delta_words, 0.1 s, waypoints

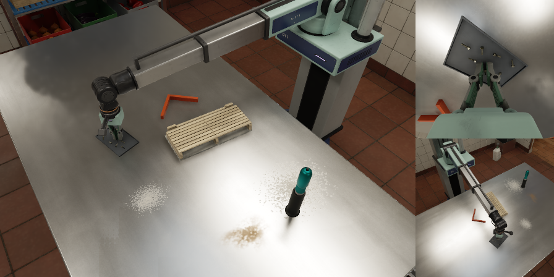R -345 969 869, -1 100 1, -100 -1 10, 6. Base. Camera 987, 0 75 66, 100 0 0

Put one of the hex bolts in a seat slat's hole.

R up 2 tipaway 0 close 6 B500501500
